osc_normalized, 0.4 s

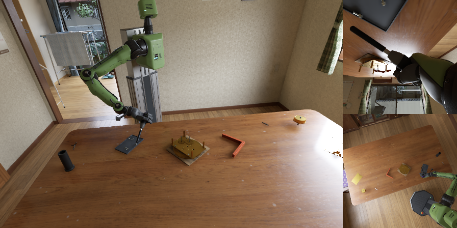R 435 -340 884, 91 32 25, 5 52 -86, 0, tips 35 65 102, 20 38 68, 5 36 68, -9 33 62. Base. Camera 1184 -869 1440, -64 58 -51, 70 71 -6

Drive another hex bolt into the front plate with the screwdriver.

[-0.146, 0.144, -0.111, -0.233, -0.056, 0.024, 1.00, 0.000, 0.000, 0.000, 0.000, 0.000, 0.000, 0.000, 0.000, 0.000, -0.006, 0.000, 0.000, 0.000, 0.000, 0.000]
